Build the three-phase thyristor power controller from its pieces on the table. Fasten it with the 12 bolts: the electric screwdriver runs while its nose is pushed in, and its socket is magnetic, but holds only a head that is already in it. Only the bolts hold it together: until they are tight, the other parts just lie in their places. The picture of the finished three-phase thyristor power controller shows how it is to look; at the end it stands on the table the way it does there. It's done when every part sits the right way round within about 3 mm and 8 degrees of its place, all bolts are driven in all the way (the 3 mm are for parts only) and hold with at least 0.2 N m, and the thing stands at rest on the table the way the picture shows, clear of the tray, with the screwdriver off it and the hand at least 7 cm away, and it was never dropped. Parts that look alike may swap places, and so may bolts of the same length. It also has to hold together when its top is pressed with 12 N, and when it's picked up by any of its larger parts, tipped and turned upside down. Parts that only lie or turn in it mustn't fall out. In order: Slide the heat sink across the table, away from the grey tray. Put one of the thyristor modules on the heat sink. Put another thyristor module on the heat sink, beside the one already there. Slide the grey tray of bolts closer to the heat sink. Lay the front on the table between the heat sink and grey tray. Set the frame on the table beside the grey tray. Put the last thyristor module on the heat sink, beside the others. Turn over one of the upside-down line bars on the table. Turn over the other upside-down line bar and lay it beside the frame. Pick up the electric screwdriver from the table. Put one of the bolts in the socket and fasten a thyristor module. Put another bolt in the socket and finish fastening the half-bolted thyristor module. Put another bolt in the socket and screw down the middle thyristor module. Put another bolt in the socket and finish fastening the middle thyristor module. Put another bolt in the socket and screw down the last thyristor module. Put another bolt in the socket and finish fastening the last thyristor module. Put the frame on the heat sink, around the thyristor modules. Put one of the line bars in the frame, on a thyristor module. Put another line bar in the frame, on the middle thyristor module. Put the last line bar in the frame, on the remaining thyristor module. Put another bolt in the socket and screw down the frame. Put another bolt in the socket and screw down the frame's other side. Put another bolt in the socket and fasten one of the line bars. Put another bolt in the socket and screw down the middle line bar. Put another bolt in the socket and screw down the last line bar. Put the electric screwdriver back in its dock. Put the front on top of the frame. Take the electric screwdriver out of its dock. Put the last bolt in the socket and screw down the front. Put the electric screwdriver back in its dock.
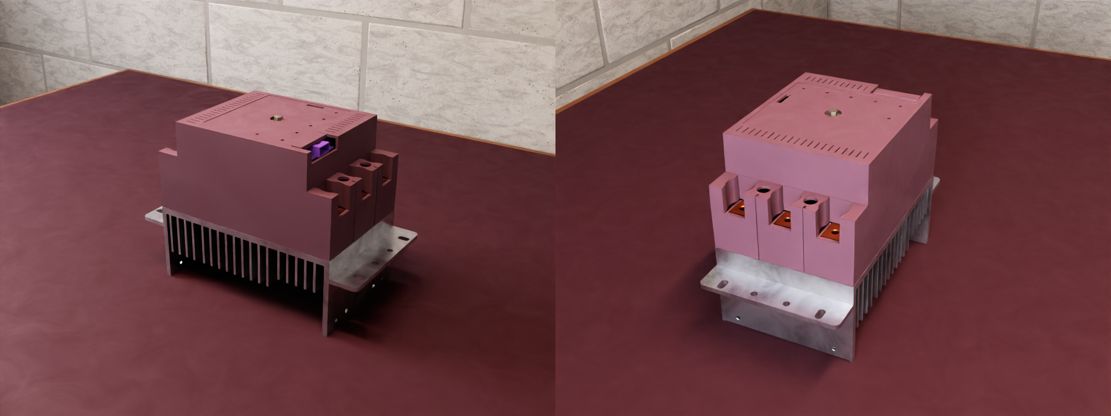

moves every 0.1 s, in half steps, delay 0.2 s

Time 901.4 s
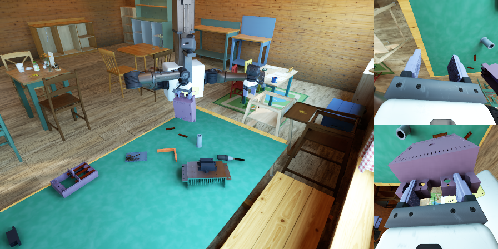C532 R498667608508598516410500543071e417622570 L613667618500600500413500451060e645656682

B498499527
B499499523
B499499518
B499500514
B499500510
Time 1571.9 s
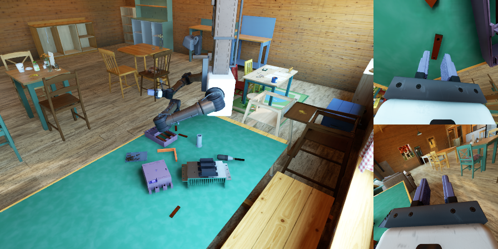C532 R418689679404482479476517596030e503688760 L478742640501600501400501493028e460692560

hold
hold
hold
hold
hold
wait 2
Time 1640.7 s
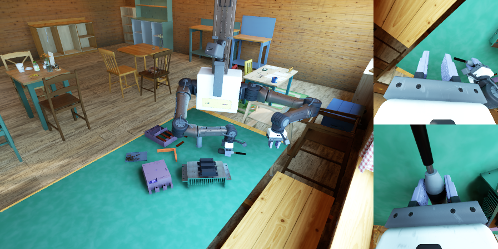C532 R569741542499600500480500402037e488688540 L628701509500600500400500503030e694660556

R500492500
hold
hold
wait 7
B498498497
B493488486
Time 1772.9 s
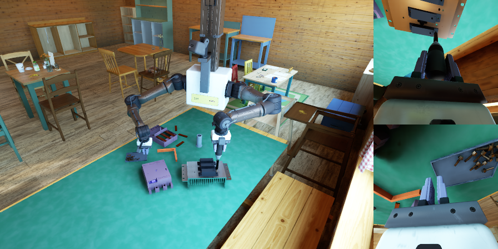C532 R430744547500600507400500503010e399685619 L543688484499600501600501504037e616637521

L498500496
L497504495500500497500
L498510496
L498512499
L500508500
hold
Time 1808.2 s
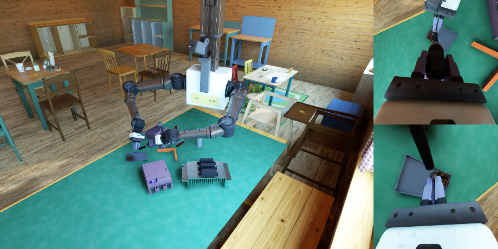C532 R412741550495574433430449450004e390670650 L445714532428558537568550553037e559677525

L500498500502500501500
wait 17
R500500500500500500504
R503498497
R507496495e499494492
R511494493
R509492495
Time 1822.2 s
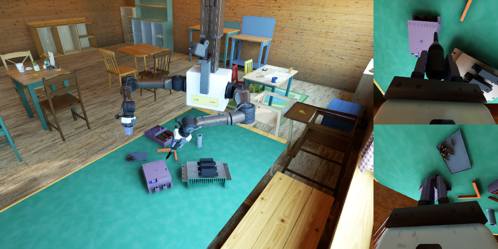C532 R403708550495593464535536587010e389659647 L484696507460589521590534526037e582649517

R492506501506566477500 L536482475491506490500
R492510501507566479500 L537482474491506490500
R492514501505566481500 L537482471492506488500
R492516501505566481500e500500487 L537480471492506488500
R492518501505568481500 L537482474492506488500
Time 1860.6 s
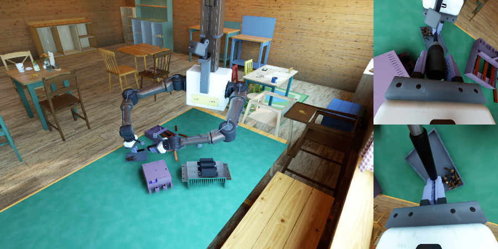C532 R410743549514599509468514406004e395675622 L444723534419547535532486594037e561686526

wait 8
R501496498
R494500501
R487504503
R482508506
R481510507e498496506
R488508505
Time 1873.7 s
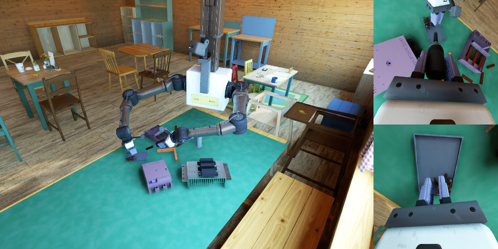C532 R408746549524597506540495408015e395677624 L460710528426559532528484595037e573667518

R507500495484434500500e501496493 L553462477496496483500e532436496
R507498495486434498500 L552464478497496482500
R504498495487434500500 L556464476497496482500
R505500494487432500500 L558466478497498482500
R507500495487432500500 L559468479496498483500
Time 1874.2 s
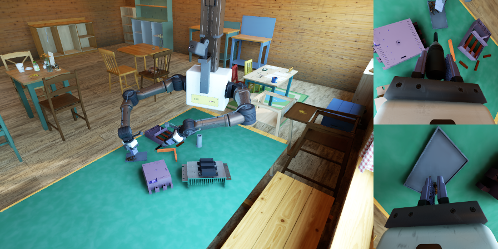C532 R410746548521598506584485448010e395677623 L474700523436571527523483596037e583651516

R505500497487434500500 L556468479496496483500e532450506
R504498498487434500500 L558466478495496481500
R503498497487434500500 L559468476495496481500
R504500495487434500500 L560472475495496481500
R504500495490432500500e499494494 L563472474495496481500
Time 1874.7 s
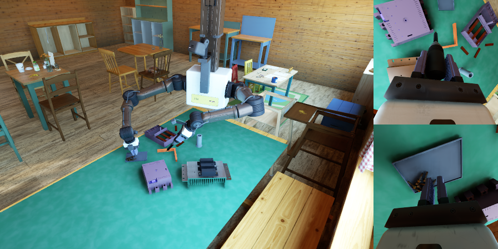C532 R411746546517598506598482508010e396677622 L489692517448583522517484597037e592638518

R504498495490434500500 L561474473494496482500e531464513
R502496494489434501500 L561474470494496482500
R503498497489434501500 L561476470494496479500
R503500497490432500500 L563480471494494479500
R503500497493432499500 L564480473493494481500e525470513
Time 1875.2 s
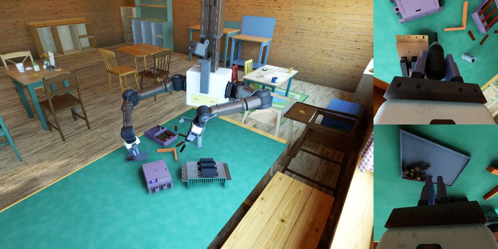C532 R412745545514599505575486564010e396676621 L506685510463591516510487599037e601629520

R501498496492432501500 L564484473493494481500
R501498496492432501500 L564486473494496479500
R500498497492434501500 L564490476494496479500
R501498498493434499500 L566492477493494481500e525480513
R503498497494432501500 L565494478493494481500
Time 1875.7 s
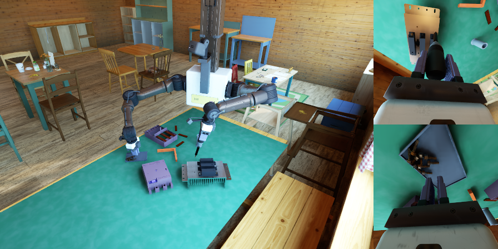C532 R413745545511599506523492597010e396676620 L523681503480598509504492600037e608623524

R501498496493432502500e499490494 L564496476493494481500
R500500497493432502500 L564504473493494481500
R497498497494432501500 L550514477494496485500
R498498499494434501500 L531524487496498489500e506500499
R500496497496442502500 L514526493
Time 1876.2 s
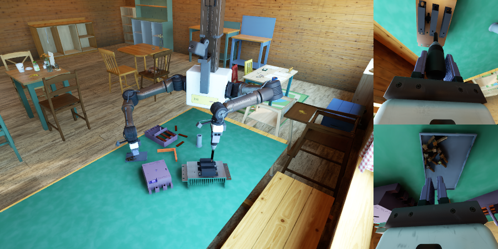C532 R413745544506600505463498593010e396675619 L540681497497600501497498600037e615620527

R498498499497454500500 L504522495
R500500500499472502500 L501516498
R500500500500488500500
L500498500
hold
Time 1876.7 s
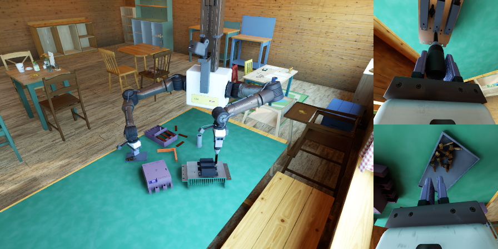C532 R413744545504600504429499570010e396674619 L543687495500600500497500600037e616621526

hold
hold
hold
hold
hold
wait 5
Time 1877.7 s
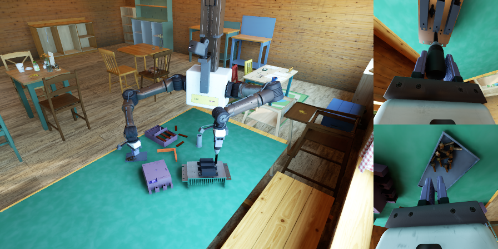C532 R413744544504600505429500570010e396674619 L543687495500600500497500600037e616621526

hold
hold
hold
hold
hold
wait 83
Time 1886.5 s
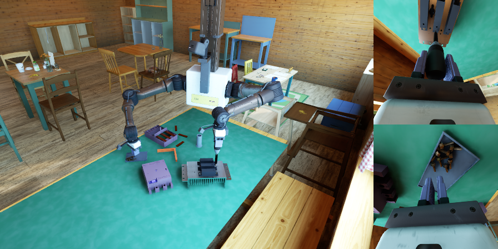C532 R413744544504600505429500570010e396674619 L543687495500600500497500600037e616621526

hold
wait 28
R500508500 L500502500
R502520501499500502500 L500508500499500502500
R504532501 L502514501
R506540499500498500500 L503516500500500503500
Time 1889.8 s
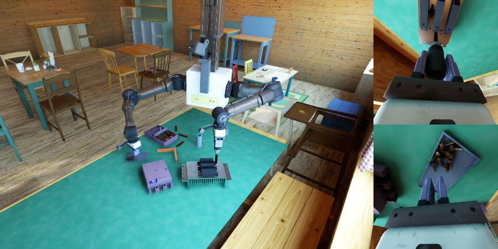C532 R413745544504600505429500570010e396675619 L543687495500600500497500600037e616621526

R504536498 L501512498
R503526500
R500516500
R500516500
R500512500
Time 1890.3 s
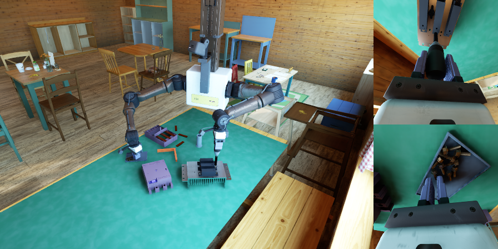C532 R414753545504600505428499569010e398679618 L543691495499600500497500600037e617623525

hold
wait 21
L503498500
hold
L503500500
L500502500
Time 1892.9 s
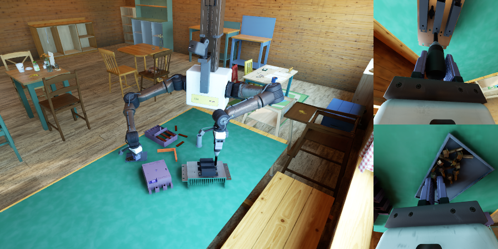C532 R414755545504600504428500569010e398680618 L543691495499600500497500600037e617623525

L501506498
L500506497
L500510500
hold
L500500500
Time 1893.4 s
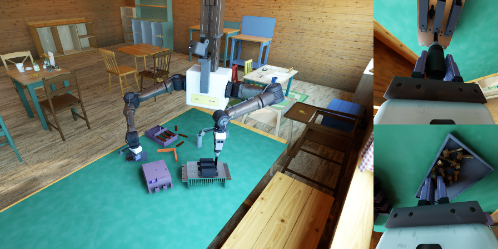C532 R414755545504600504428500569010e398680618 L543692495498600500497500600037e617624525

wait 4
R500502500500500500490
L500502500
L500508500
L501514498
L501516498e497502500
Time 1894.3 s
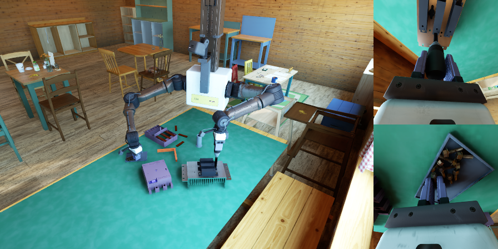C532 R414755545504600504428500569010e398680618 L543693495499600500497500600037e617625525

L502512501
L502510501
hold
hold
hold
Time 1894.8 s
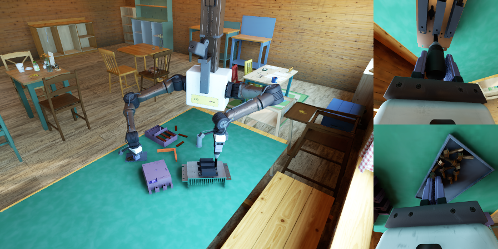C532 R414755544504600504428500569004e398680618 L543695495498600500497500600037e617625525

L500508500
L502510501
hold
R500492500
R500478500e496482499
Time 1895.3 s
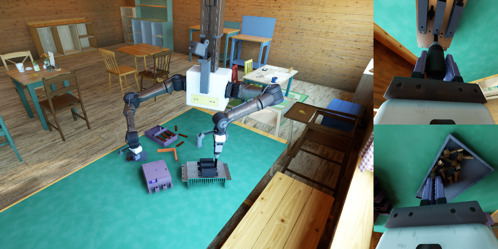C532 R414755544504600504428500569004e398680618 L543696495499600500497500600037e616625525

R498454499
R498432499 L500508500
R498438499
R500468500 L502510501
hold
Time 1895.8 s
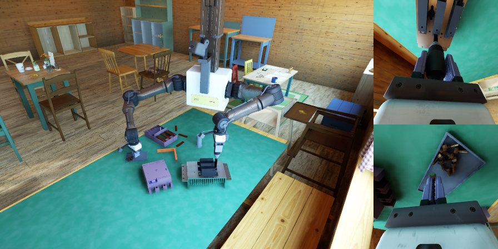C532 R414747544504600504428500569004e396675619 L543696495498600500497500600037e616625525

hold
hold
hold
hold
L503510500
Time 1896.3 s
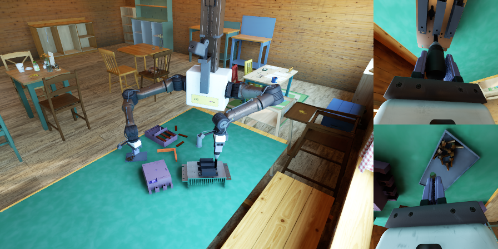C532 R414743544504600504428500569004e396674619 L543696495498600500497500600037e617625525

hold
hold
L500508500
hold
L500510500
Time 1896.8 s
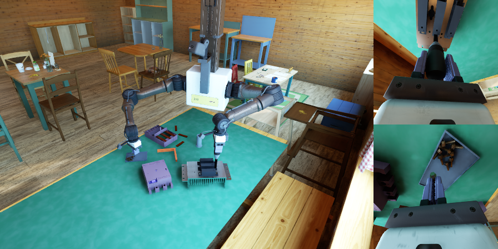C532 R414743544504600504428500569004e396674619 L543696495498600500497499600037e617626525

hold
hold
L502508501
hold
L502510501
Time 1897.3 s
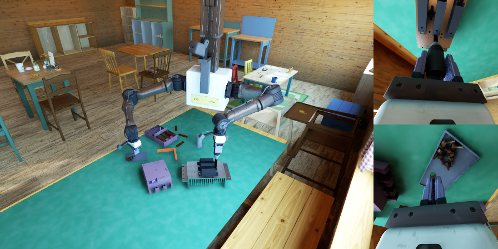C532 R414743544504600504428500569004e396674619 L543697495499600501497499600037e616626524

hold
hold
hold
hold
hold
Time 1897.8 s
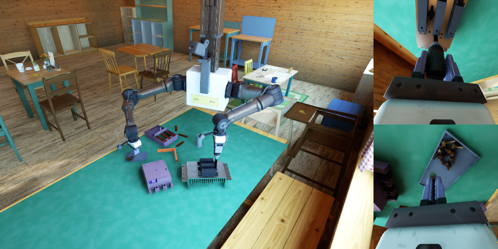C532 R414743544504600504428500569004e396674619 L543697495498600500497500600037e616626524

hold
hold
hold
hold
hold
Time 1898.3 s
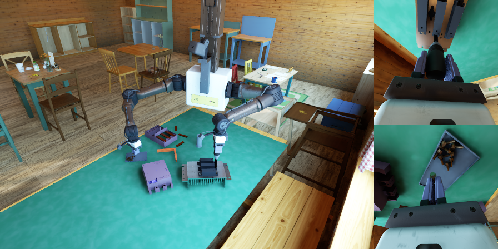C532 R414743544504600504428500569004e396674619 L543697495498600500497500600037e616626524

hold
hold
hold
hold
hold
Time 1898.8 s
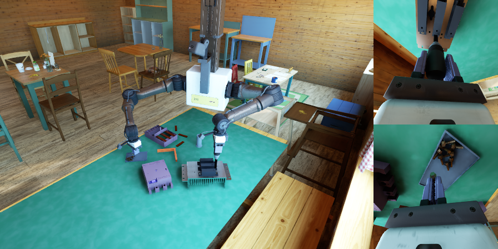C532 R414743544504600504428500569004e396674619 L543697495498600500497500600037e616626524

hold
hold
hold
hold
hold
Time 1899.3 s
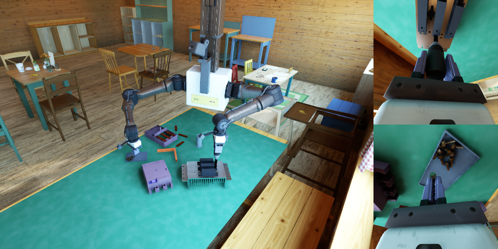C532 R414743544504600504428500569004e396674619 L543697495498600500497500600037e616626524

hold
hold
hold
hold
hold
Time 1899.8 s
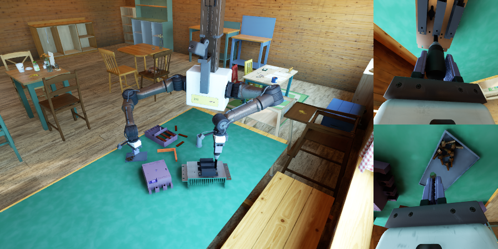C532 R414743544504600504428500569004e396674619 L543697495498600500497500600037e616626524

hold
hold
hold
hold
hold
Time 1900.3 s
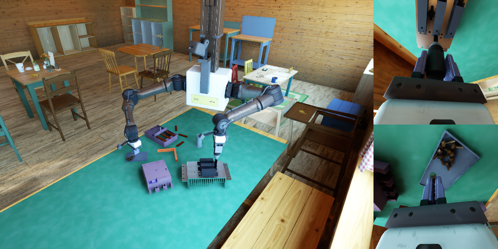C532 R414743544504600504428500569004e396674619 L543697495498600500497500600037e616626524

hold
hold
hold
hold
hold
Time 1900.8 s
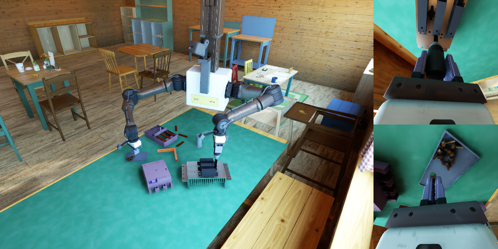C532 R414743544504600504428500569004e396674619 L543697495498600500497500600037e616626524

hold
hold
hold
hold
hold
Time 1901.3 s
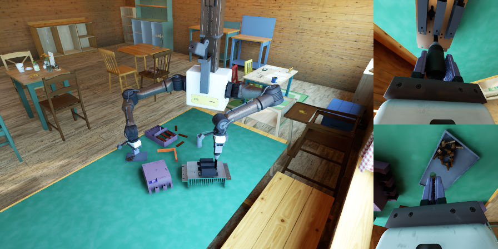C532 R414743544504600504428500569004e396674619 L543697495498600500497500600037e616626524

hold
hold
L502500501
L500484500
L500454500
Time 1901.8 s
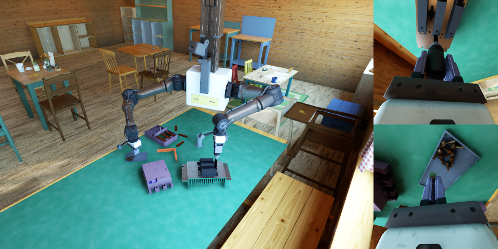C532 R414743544504600504428500569004e396674619 L543697495498600500497500600037e616626524

L501416498e507462516
L501416498
L500454497
L500490500
hold
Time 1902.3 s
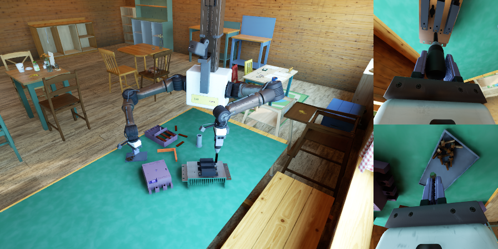C532 R414743544504600504428500569004e396674619 L543685495498600500497500600037e618620527

hold
hold
hold
hold
hold
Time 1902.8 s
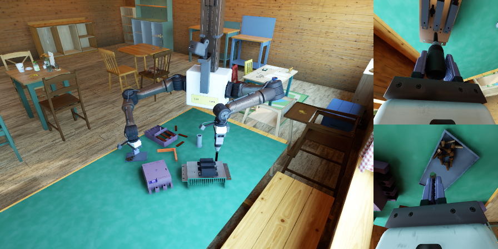C532 R414743544504600504428500569004e396674619 L543682495499600500497500600037e618620527

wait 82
R500496500500504500500 L497500500502500501500
R499478502500518500500 L483502504502502504500
R497456503501534498500 L467506509502502510500
R496436505503550497500 L449512515504504514500
R496430507504562495500 L439516517506506515500e471512489
R496434507504568495500 L435518519506506515500
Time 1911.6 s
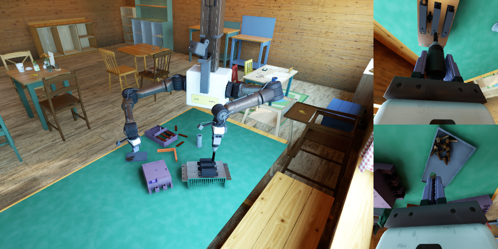C532 R414737545505600504441500581004e395672620 L539684497494600502498498600037e616621526

R496444507505568497500e493474515 L437518520504506517500
R498452506505568497500 L437516520504506517500
R499456504507568495500 L438516519504506517500
R499462504507570495500 L438518519506506518500
R497464503508568496500 L438518521505506519500
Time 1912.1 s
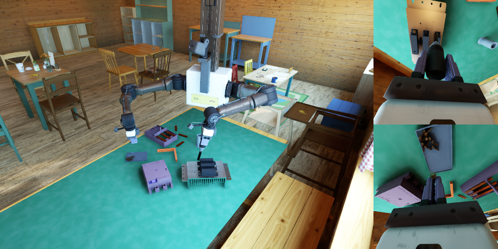C532 R413722546510599503492498600004e393666625 L523688501481598506504494600037e608625523

R497472503508568496500 L437518523503506518500e468520492
R497476503509568495500e495488509 L437518523503504518500
R498478506509568495500 L437518523504504517500e465522492
R498480506509568495500e497490510 L438516524504506517500
R496484505509568495500 L437514526503506518500e466518490
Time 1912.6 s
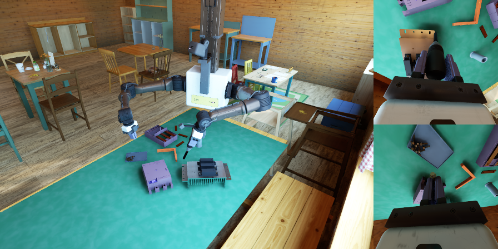C532 R412713547516599502557489582004e392663627 L505694508465593512510491599037e600632520

R496494505511568493500 L441524527503506518500
R495492503509568495500 L441516527503506518500
R495502503512568495500 L441520524503506518500
R496502505512568495500 L438516524503504518500e464530496
R496506505514568493500 L440518525503504518500
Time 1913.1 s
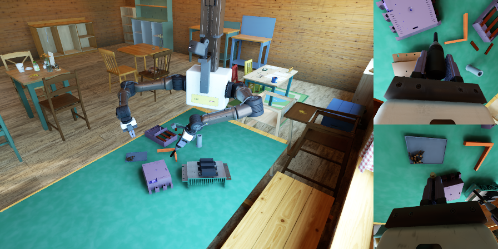C532 R411710548521598499593481532004e391661630 L489699515452586517517490598037e591639517

R495510506514566493500 L441518527502504520500
R495514503514566493500 L443520531502504520500
R495518503514568493500 L443520531503506518500e463532501
R495520503515568494500 L442518530503506518500
R492522504515566494500 L442518530500504518500
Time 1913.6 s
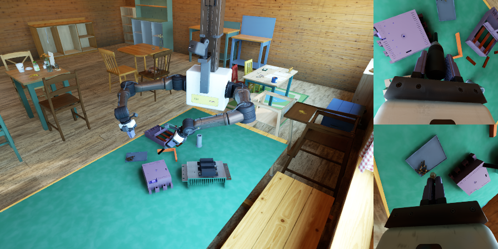C532 R410712550525597497594475476004e391662632 L475704521440577521522491597037e582648517

R492528504516566493500 L445524532500504518500
R493532505515566492500 L448522535502504520500
R493536505515566492500 L449522533502504520500
R493540505518566491500 L450524532502504520500e465546510
R495544503518566491500 L449528533502504520500
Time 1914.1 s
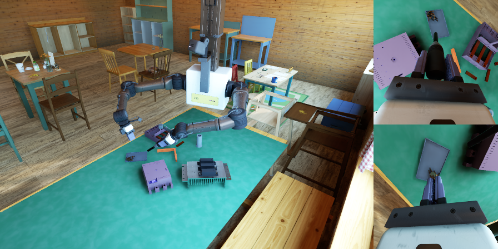C532 R408720551529596494556478420004e390664634 L458710530428565525528494596037e572659518

R495550503518566491500 L453528529501502514500
R495554503516566490500e502512501 L458524525501502511500
R495566503517566488500 L463522516
R495574503519562490500 L470520511
R496568502515552492500 L478514508500500503500
